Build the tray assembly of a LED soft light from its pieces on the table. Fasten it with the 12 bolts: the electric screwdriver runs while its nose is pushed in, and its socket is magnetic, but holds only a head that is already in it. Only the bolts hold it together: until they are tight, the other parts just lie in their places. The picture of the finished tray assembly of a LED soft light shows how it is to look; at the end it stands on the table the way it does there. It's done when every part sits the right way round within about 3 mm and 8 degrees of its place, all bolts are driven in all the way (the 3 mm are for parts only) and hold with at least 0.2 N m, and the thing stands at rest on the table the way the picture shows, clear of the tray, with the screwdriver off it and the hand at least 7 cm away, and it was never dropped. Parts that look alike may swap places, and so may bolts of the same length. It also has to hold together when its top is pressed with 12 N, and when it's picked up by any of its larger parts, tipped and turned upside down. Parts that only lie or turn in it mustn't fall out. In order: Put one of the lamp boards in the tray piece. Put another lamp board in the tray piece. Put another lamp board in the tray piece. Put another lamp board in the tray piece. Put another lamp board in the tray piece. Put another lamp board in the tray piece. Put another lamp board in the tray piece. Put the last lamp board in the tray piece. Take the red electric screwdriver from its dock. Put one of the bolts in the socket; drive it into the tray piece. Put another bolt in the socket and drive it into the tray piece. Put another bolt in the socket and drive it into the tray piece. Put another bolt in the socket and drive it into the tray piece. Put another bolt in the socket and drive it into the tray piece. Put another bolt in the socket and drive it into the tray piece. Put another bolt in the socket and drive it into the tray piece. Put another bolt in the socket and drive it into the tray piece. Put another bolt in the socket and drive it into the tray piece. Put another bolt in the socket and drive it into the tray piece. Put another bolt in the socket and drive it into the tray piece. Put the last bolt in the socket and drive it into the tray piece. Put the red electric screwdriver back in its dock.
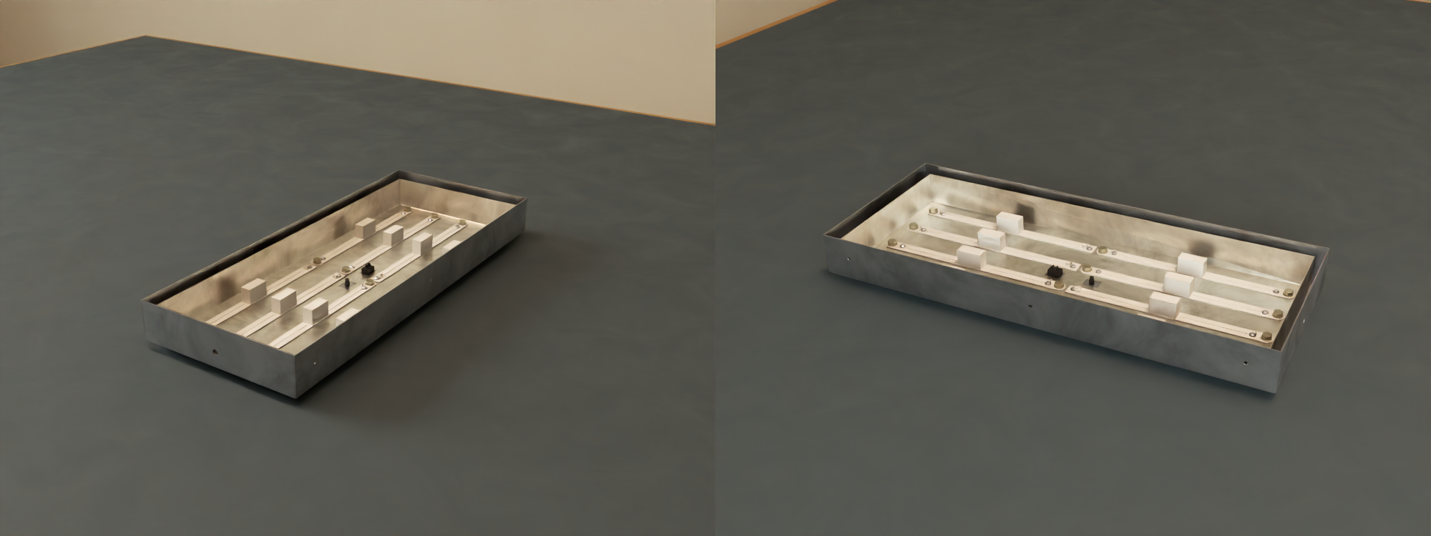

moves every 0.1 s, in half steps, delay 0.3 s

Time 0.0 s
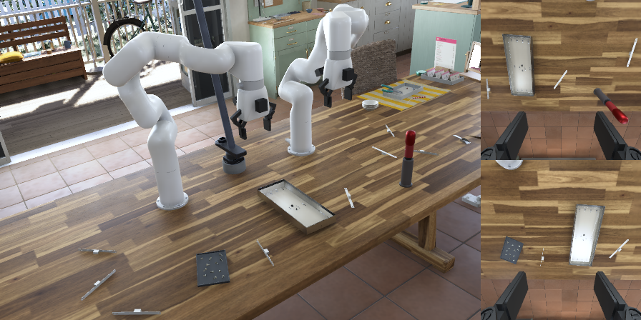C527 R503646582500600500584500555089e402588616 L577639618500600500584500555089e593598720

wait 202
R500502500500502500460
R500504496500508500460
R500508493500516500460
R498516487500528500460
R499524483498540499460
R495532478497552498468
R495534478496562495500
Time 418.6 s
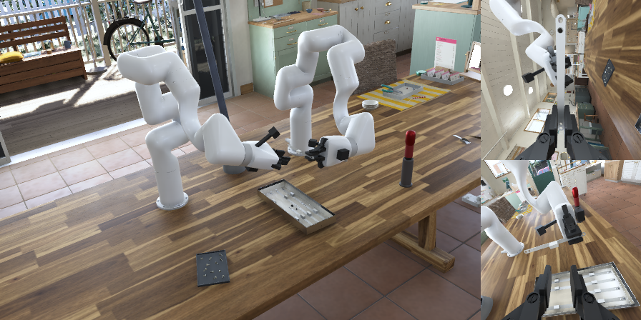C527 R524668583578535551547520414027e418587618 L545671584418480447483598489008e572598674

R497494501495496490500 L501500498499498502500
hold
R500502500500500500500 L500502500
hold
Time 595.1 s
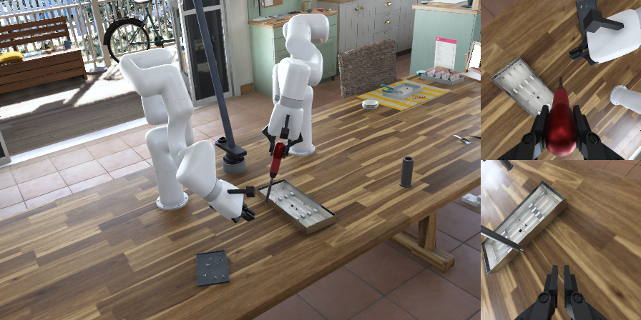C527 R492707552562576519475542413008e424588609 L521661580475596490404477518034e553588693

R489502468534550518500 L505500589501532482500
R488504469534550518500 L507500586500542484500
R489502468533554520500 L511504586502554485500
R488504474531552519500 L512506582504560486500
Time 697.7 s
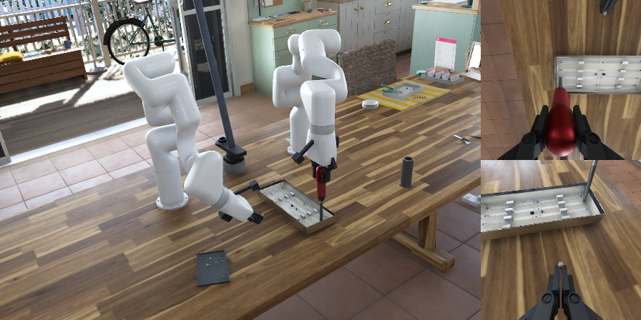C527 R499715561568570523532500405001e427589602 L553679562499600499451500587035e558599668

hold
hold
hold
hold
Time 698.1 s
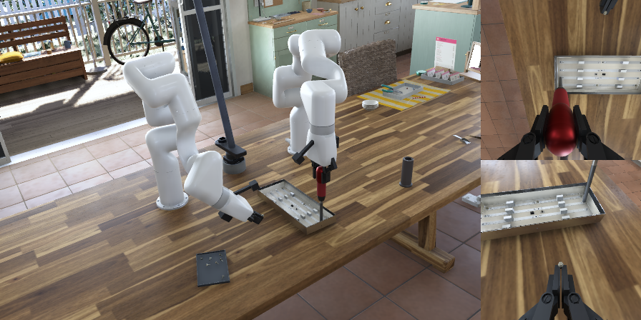C527 R499715561568570523532500405001e427589602 L553679562498600499451500587035e558599668

L500512504
hold
L500510504
hold
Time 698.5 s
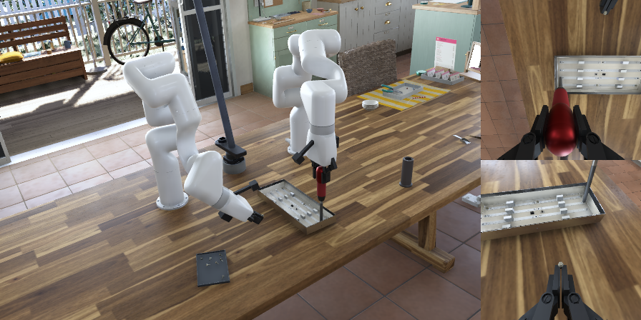C527 R499715561568570523532500405001e427589602 L553679562498600499450500587035e558599668

hold
hold
L501512503
hold
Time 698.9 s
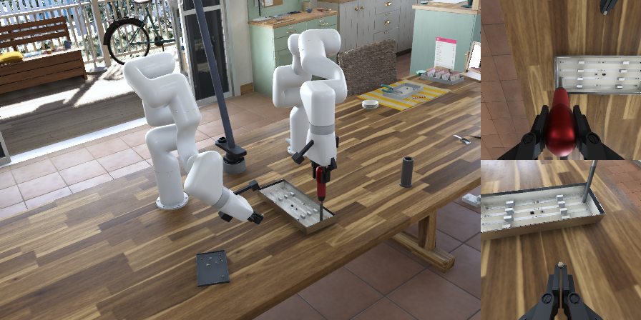C527 R499715561568570523532500405001e427589602 L553679562499600498450501587035e558599669

hold
hold
hold
hold
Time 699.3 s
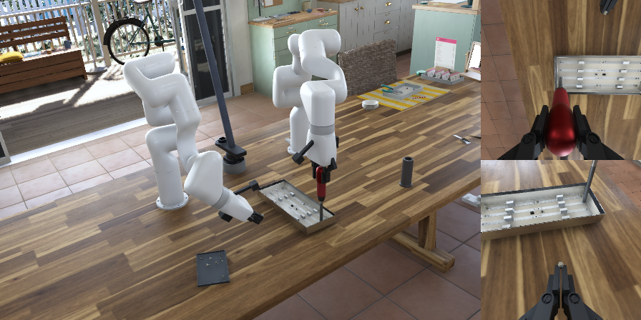C527 R499715561568570523532500405001e427589602 L553680562498600498451501587035e558599669

L501512503
hold
hold
hold
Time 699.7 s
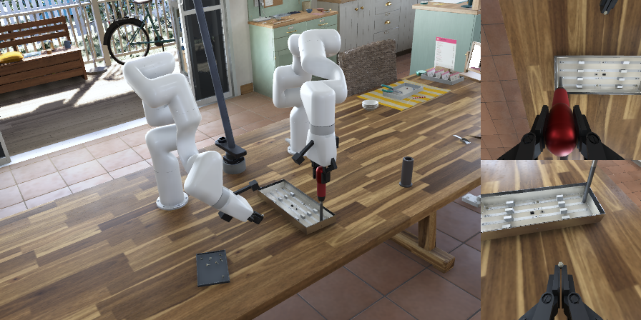C527 R499715561568570523532500405001e427589602 L553680562498600498450501587035e558599669

L500512504
hold
hold
hold
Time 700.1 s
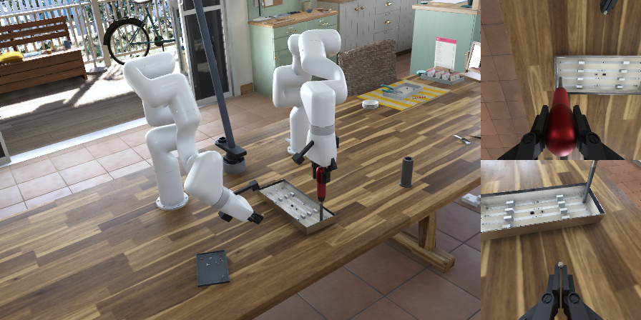C527 R499715561568570523532500405001e427589602 L553680562498600498450501587035e558599669

hold
hold
hold
hold
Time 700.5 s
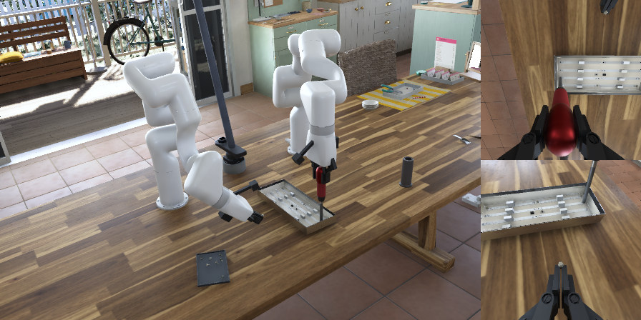C527 R499715561568570523532500405001e427589602 L553680562498600498450501587035e558599669

hold
Le522506495
hold
hold
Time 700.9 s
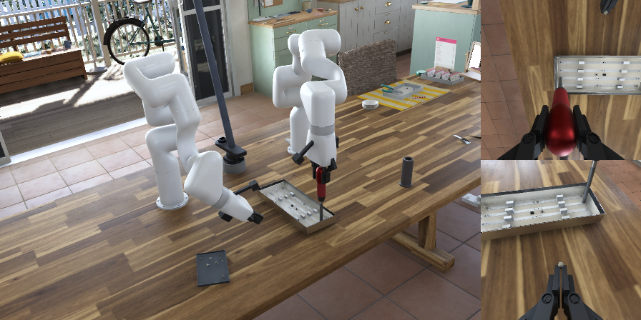C527 R499715561568570523532500405001e427589602 L553680562499600498450501587035e558599669

hold
hold
hold
hold
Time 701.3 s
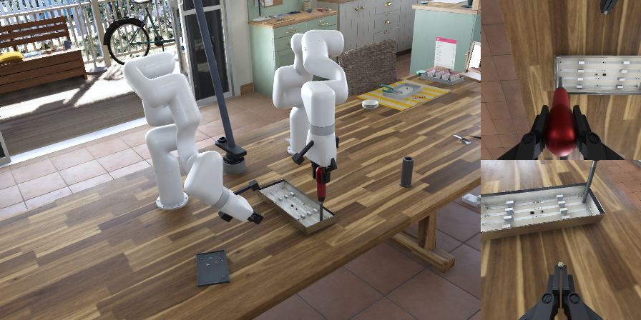C527 R499715561568570523532500405001e427589602 L553680562498600498450501587035e560599669

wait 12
L499508502
L498502503
L495500509499500497500
L492500516494500494500
L487500525489500491500
L483502536481500489500
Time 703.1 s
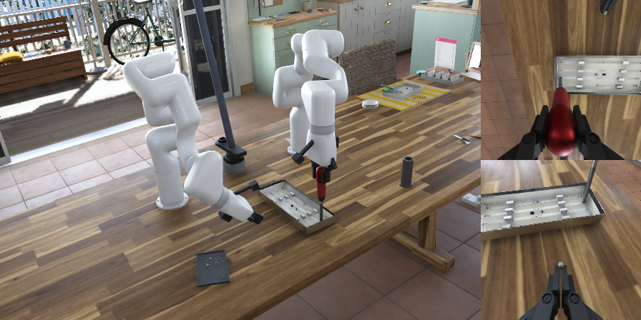C527 R499715561568570523532500405001e427589602 L553679563499600497450502587035e560598670

L476504544476500486500
L473506545475500483500
L476508544479500485500
L481508540482500487500
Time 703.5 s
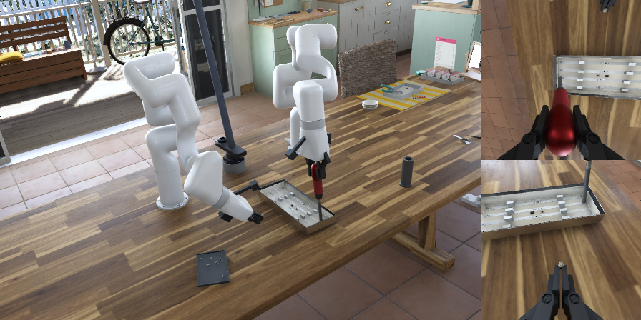C527 R499715561568570523532500405001e427590602 L549680570508598481451520585035e556592683

L486502531489500491500
L489494522496500495500
L493480512
L489468514500500500500
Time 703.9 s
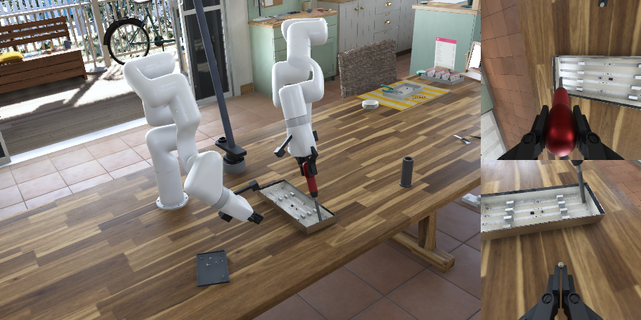C527 R499715561568570523532500405001e427590602 L544683578518592465455540580035e554588695

L490458513
L492458514
L495472509
L495482504
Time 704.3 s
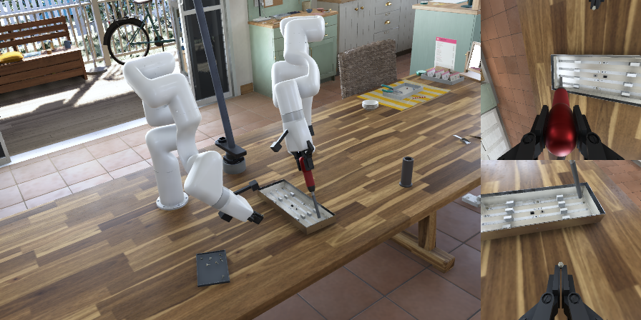C527 R499715561568570523532500405001e427589602 L543678581518592465455540580034e553588698

hold
hold
L501496498498500499500
hold
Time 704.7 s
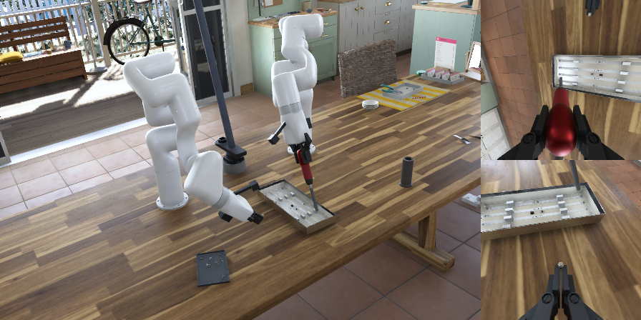C527 R499715561568570523532500405001e427589602 L542673583518592465455539580034e552587703

hold
hold
hold
hold
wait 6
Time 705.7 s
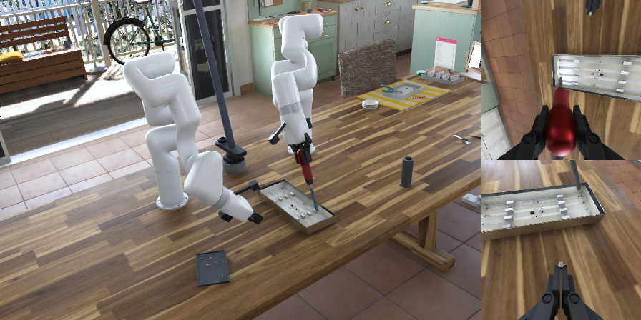C527 R499715561568570523532500405001e427589602 L542673583519592465455540580034e552587703

hold
hold
hold
hold
hold
hold
hold
hold
hold
hold
L500498500498500499500
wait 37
L499496502499500502500
L497490501501498503500
L492482498500492507500
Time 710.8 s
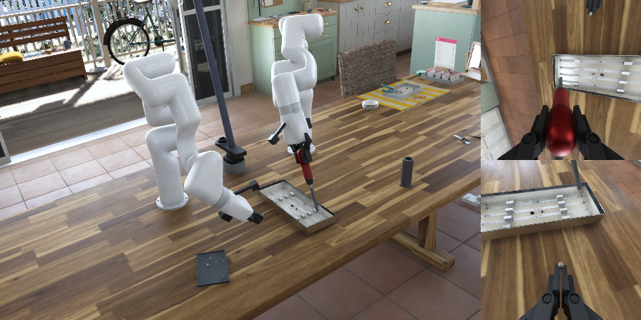C527 R499715561568570523532500405001e427589602 L542673583519591464455541580034e552587703

L485474493501484514500
L482472491503480523500
L479472488506476529500
L479476485508474533500
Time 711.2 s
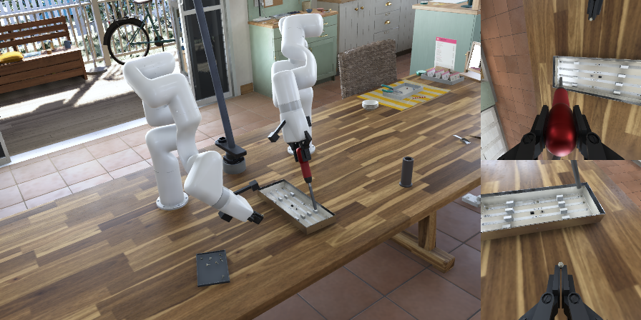C527 R499715561568570523532500405001e427589602 L541671583516592465450538578034e552587703

L479476485510476534500
L478478482512470535500
L474480477513462536500
L469486474516452535500
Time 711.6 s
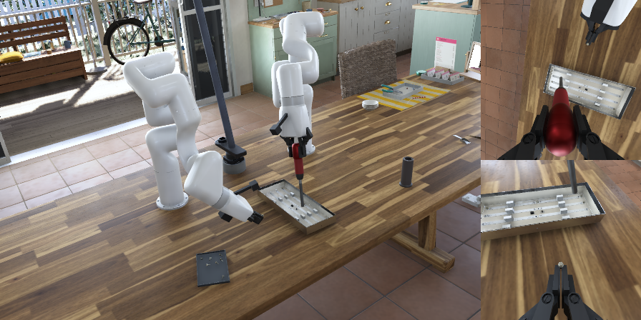C527 R499715561568570523532500405001e427589602 L536665580501596472430521568034e553587701

L464488471519444535500
L463494473523444532500
L464498474524448531500
L472502481519462523500
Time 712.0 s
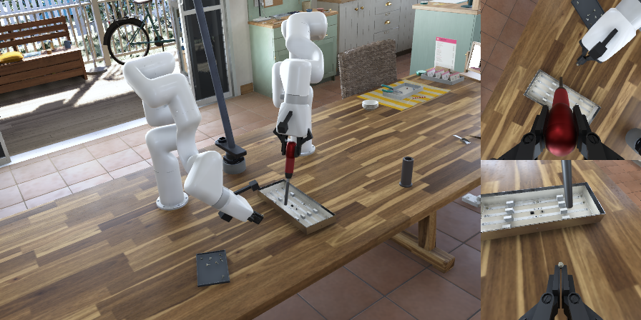C527 R499715561568570523532500405001e427589602 L529661574481596481408490538035e554589691

L479508485512476514500
L485510491507486509500
L490508497501496505500
L497504498
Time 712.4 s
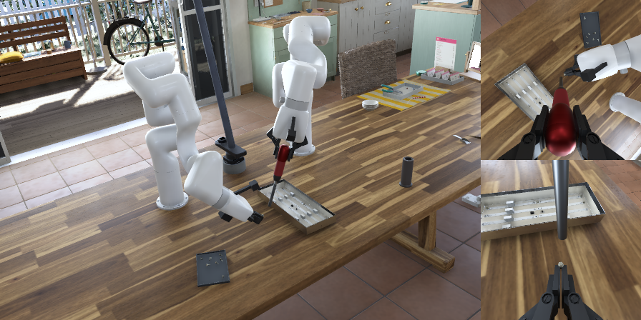C527 R499715561568570523532500405001e427589602 L522662570469594487405470506034e555592683

L500504500502500501500
hold
hold
hold
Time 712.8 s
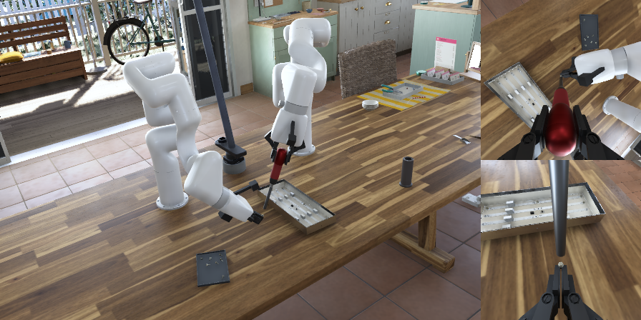C527 R499715561568570523532500405001e427589602 L521664569467594487406467504034e555592682

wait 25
R503492502
R509480505
R511476504
R506484501
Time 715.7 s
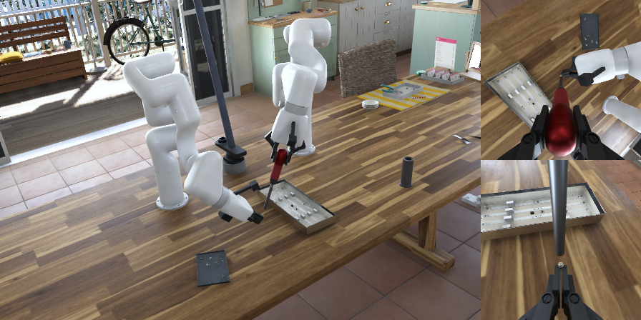C527 R499715561568570523532500405001e427589602 L521664569467594488406467503034e555592681

R502490501
R502492501
R502494501
hold
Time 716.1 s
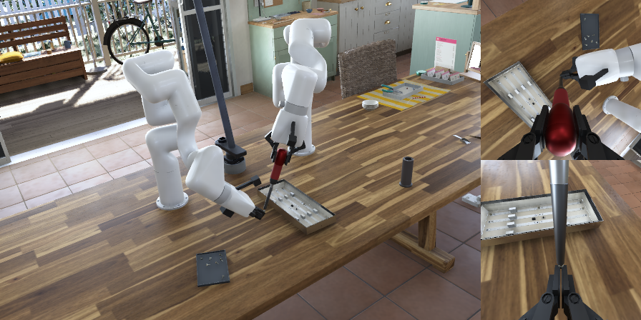C527 R501711562568570523532500405001e426589606 L521664569467594488406467503034e555592681

R501498498
R500498500
R500498500
hold
L500498500
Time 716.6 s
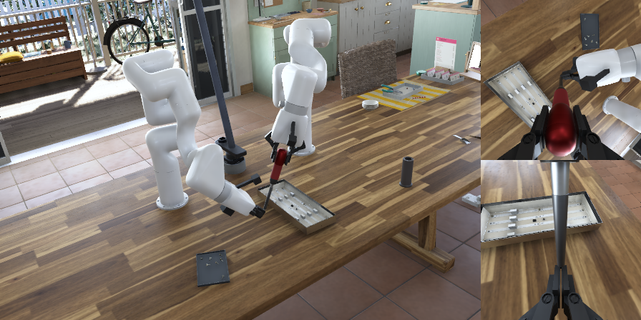C527 R501710562568570523532500405001e426588607 L521664569467594488406467503034e555592682

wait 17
L500498500500496500500
L500500500505486503500
L500500500510470506500
L500502500518444509500
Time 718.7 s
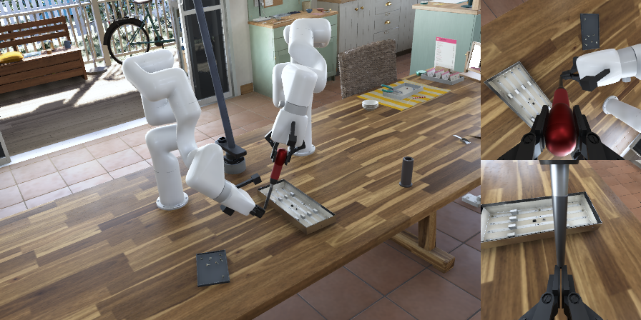C527 R501710562568570523532500405001e426588607 L521664569467594488405468502034e555592682

L499502502527422509500
L500502500531414511500
L502500501531414511500
L502500501531412511500
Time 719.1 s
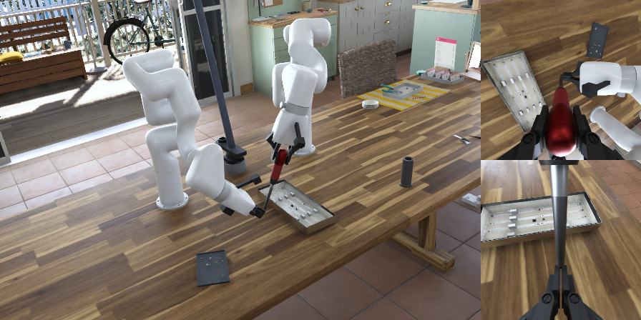C527 R501710562568570523532500405001e426588607 L521664569467594488415465461035e554592682

L499500502531414511500
L500500500531414511500
L500502500531414511500
L499500502532414510500
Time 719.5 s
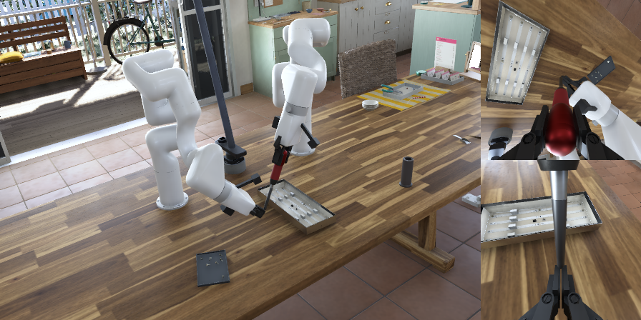C527 R501710562568570523532500405001e426588607 L521665569467594488453473416035e554592682

L501502503529420510500
L499502502517454506500
L500500500506486501500
hold
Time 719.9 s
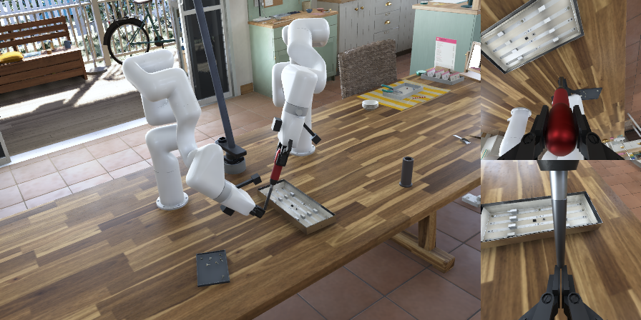C527 R501710562568570523532500405001e426588607 L521665570467594488524496403035e553592682

hold
hold
hold
hold
hold
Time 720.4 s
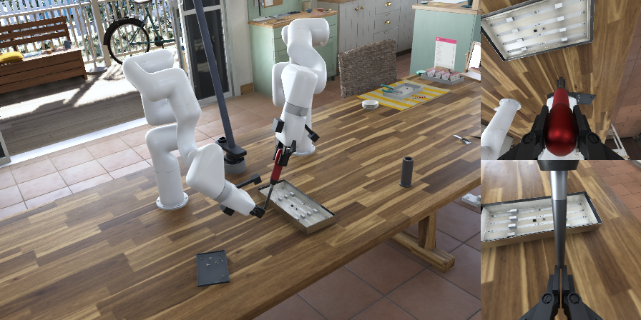C527 R501710562568570523532500405001e426588607 L521665569467594488530498405034e553592682

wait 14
R500500500500500500514
R500500500500500500503
L499500502
R498496499
R494492499
R487488495503506502500
R482486491510512503500
R478486487515520507500 L501496498
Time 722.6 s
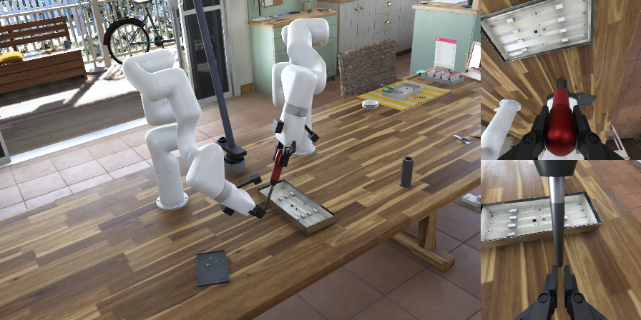C527 R501709562568570523532500405008e426588608 L521665570467594488530498405034e553592682

R477488484522528511500 L503488499
R478492482529536513500 L506486501497508498500
R480498479536544514500 L510484506493516496500
R484502476538548514500 L511484509490530494500
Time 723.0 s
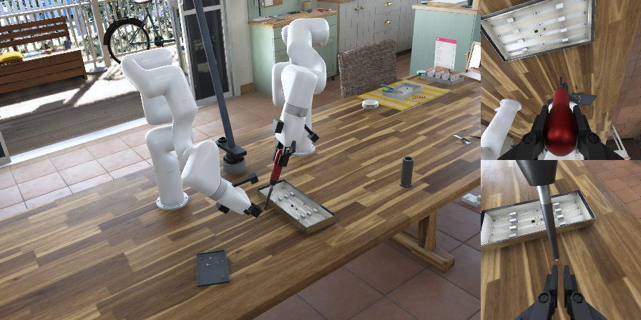C527 R497706560567571521520509403008e424587612 L521665570467594489530499404034e553592682

R489502475539550512500 L512488512489542491500
R489504475541550513500 L512492514487552487500
R490504473539548512500 L511494513484556488500
R489502472539550512500 L511496513484560488500
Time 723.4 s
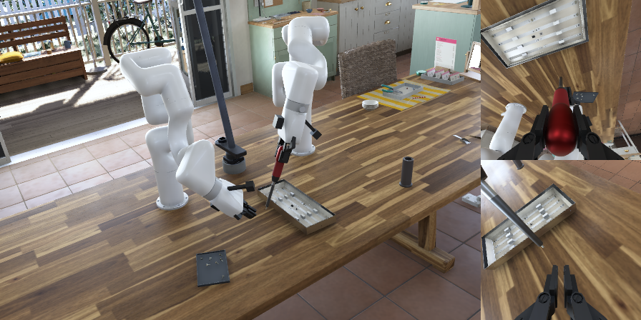C527 R493706555566573518485536408008e423587611 L523662571469594489512492401034e553591684

R488504474540550510500 L512500514487560487500
R488504474540550510500 L514500515487560487500
R487504476540552510500 L510500518487562487500
R487500476538550511500 L510500518488562488500
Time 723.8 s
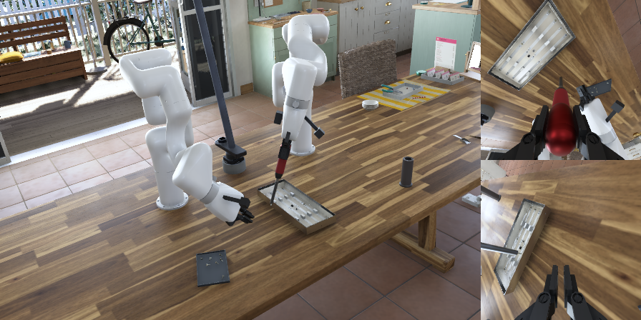C527 R491707549566574515451557434008e424588608 L526661574474596490469482407034e554590686

R484502476538550511500 L510496515488562488500
R486502477536552510500 L512498514491562488500
R485504482536552510500 L510502515491562488500
R483502482534552509500 L510500515490562489500
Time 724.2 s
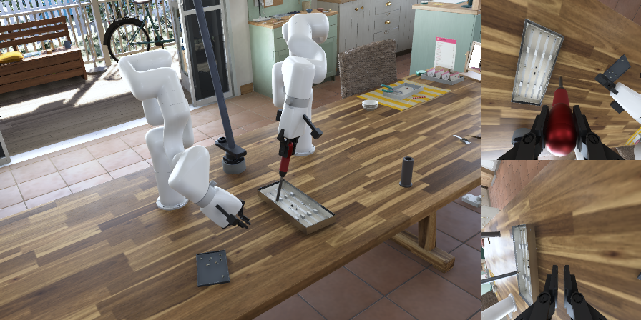C527 R488707545565575513430566471008e424588607 L528662577478597492433479429034e554590688

R480502483534552509500 L511498513492562490500
R478504487533554511500 L511498513495562490500
R477504488533554511500 L510500515495564490500
R477504491530554509500 L510500515495564490500
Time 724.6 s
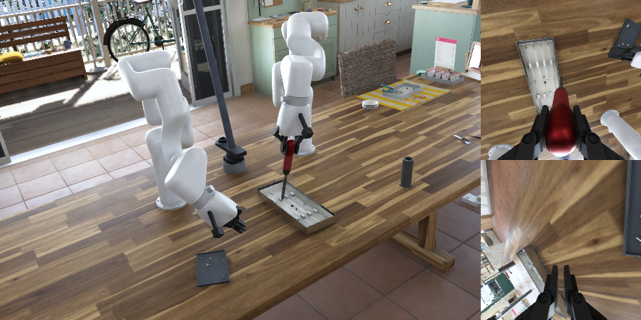C527 R484708540563577507424560524008e423588606 L531662581484599494405483475034e554589691

R476502490530556509500 L512500514495564490500
R478502494528556508500 L510500515498562492500
R476502493526556507500 L510498515498564492500
R474504496527556505500 L510502518498564492500
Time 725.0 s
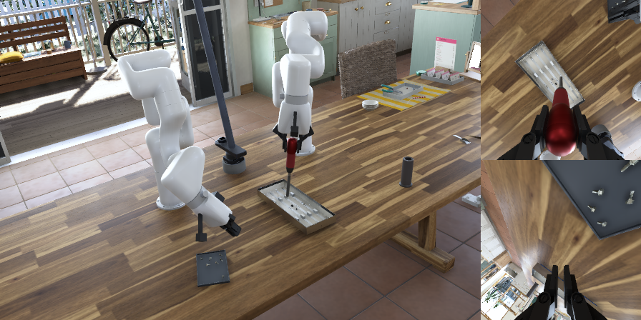C527 R480709537560580502436547562008e423588608 L533662584489599496402490517034e554589692

R475502494526556504500 L511502516498562492500
R474502493524558503500 L511506513500556493500
R474504493524558503500 L509514512501546494500
R476502490523558500500 L505530510502532497500
